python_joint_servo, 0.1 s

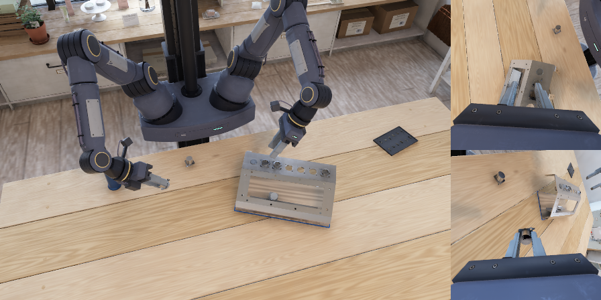R joints 13 31 -6 96 29 65 -8, 465 -199 142, 0 71 -71, 43 64 64, 22. L joints -9 25 -15 92 17 66 60, 480 165 207, 0 -48 -87, -95 28 -15, 38. Torso joints 455. Base. Camera 1206 -183 1092, -64 17 -75, 26 96 -1
right.servo_j([0.227, 0.536, -0.103, 1.676, 0.511, 1.133, -0.148])
right.gripper.move(0.022)
left.servo_j([-0.160, 0.434, -0.261, 1.598, 0.293, 1.156, 1.044])
left.gripper.move(0.038)
torso.move(0.455)
base.move(0.000, 0.000, 0.000)

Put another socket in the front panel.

right.servo_j([0.386, 0.649, 0.066, 1.677, 0.766, 1.254, -0.443])
right.gripper.move(0.000)
left.servo_j([-0.067, 0.440, -0.202, 1.628, 0.543, 1.193, 1.033])
